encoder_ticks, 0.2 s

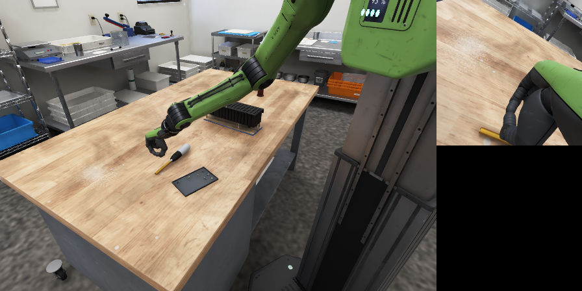R joints -9 38 75 -48 78, 390 -533 82, 10 -1 -99, 44 -90 6, 0, tips 18 38 106, 19 51 108, 6 45 64, -10 42 57. Torso joints 873. Base. Camera 536 238 606, -40 -74 -54, -88 47 0
1950,2483,2901,1502,2935,0,18,38,106,19,51,108,6,45,64,-10,42,57,873,0,0,2048

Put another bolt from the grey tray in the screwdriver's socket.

1951,2481,2898,1504,2934,0,18,41,105,20,46,105,6,44,65,-10,42,57,873,0,0,2048
